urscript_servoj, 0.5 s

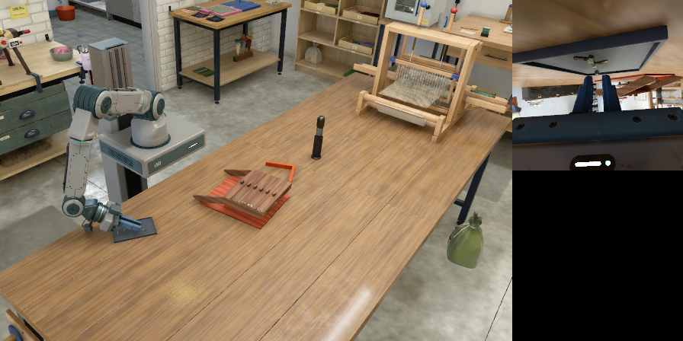R joints 67 59 -7 104 58 74 13, 342 -320 787, 59 63 -50, -73 68 0, 12. Torso joints 506. Base. Camera 1400 -1061 1863, -50 67 -55, 79 62 4
servoj([1.1617, 1.0288, -0.1186, 1.8172, 1.0189, 1.2870, 0.2300])
rq_move(227)
set_torso([0.506])
set_base([0.000, 0.000, 0.0000])

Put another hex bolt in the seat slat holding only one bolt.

servoj([1.1449, 1.0472, -0.1008, 1.8281, 1.0463, 1.2537, 0.2155])
set_base([0.000, 0.000, 0.0003])
